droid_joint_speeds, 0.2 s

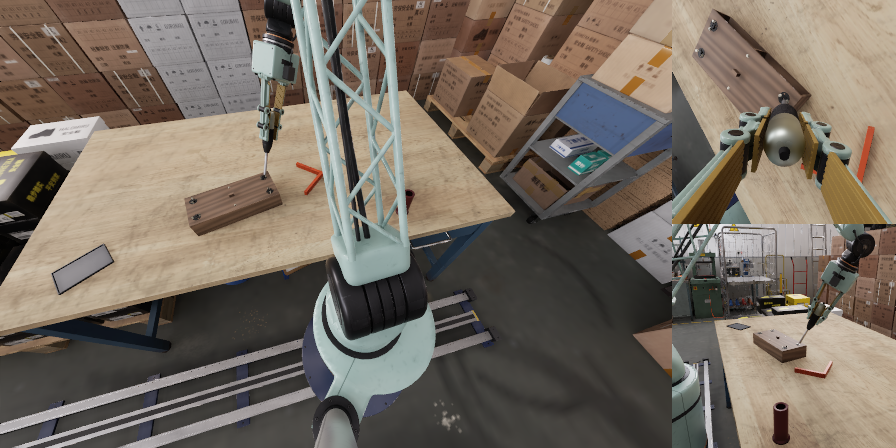R joints 43 31 104 23 66 -57, 575 -340 209, 1 48 -88, 1 -88 -48, 35. Torso joints 9. Base. Camera 17 148 668, 29 -49 -82, -86 -51 0

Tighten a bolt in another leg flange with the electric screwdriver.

[-0.05, -0.09, 0.09, -0.04, -0.10, 0.06, 0.87, 0.000, 0.000, 0.000, 0.00]
